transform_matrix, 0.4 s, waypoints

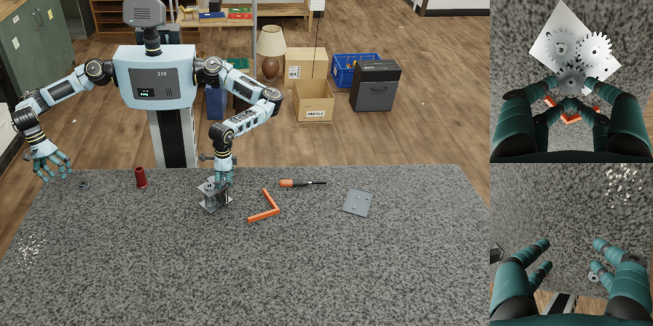R 503 -310 206, 23 28 -93, -12 -94 -32, 59, tips 19 -38 131, 19 38 131, -19 38 131, -19 -38 131. L 462 286 122, 2 3 -100, -99 15 -1, 36, tips 18 25 130, 19 -27 131, -19 -6 130, -19 4 130. Base. Camera 1596 346 1146, -77 1 -63, 2 100 0
right matrix: 0.964 -0.123 0.234 0.503 -0.189 -0.940 0.283 -0.310 0.185 -0.317 -0.930 0.206; gripper: 0.059; thumb: 0.019 -0.038 0.131; index: 0.019 0.038 0.131; middle: -0.019 0.038 0.131; ring: -0.019 -0.038 0.131
left matrix: -0.150 -0.989 0.018 0.462 -0.988 0.150 0.030 0.286 -0.032 -0.014 -0.999 0.122; gripper: 0.036; thumb: 0.018 0.025 0.130; index: 0.019 -0.027 0.131; middle: -0.019 -0.006 0.130; ring: -0.019 0.004 0.130
base: 0.000 0.000 0.000

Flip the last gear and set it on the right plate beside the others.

right thumb: 0.019 -0.037 0.131
left matrix: -0.138 -0.990 0.018 0.460 -0.990 0.138 0.018 0.287 -0.020 -0.016 -1.000 0.123; gripper: 0.021; thumb: 0.018 0.002 0.121; index: 0.021 0.012 0.112; middle: -0.019 0.027 0.106; ring: -0.019 -0.030 0.105
